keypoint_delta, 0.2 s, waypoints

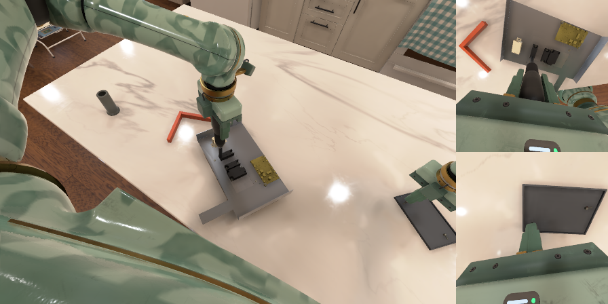R 516 567 202, 0 100 0, 49 0 -87, 0. L -20 415 329, -1 100 0, 51 1 -86, 34. Base. Head 28 58. Camera 600, 0 85 53, 100 0 0

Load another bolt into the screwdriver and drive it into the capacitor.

R500500500 L500502500495501509505501492 B500500500 E500500
